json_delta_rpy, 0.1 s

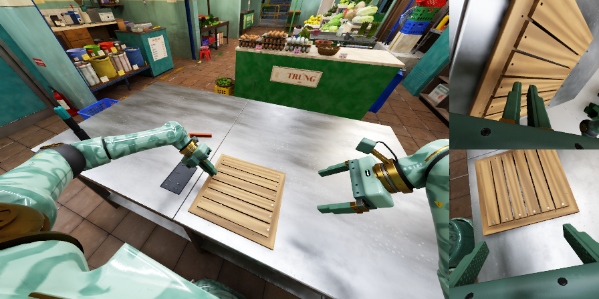R 461 -136 192, 1 59 -81, 100 -3 -1, 110. L 469 214 69, 0 -68 -73, 24 -71 66, 10. Base. Head 23 46. Camera 162 32 562, 64 27 -72, 39 -92 0

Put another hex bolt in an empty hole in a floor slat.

{"left": {"position": {"x": -7.4, "y": 17.6, "z": -1.5}, "rotation": {"roll": -0.9, "pitch": 5.9, "yaw": 5.4}}}
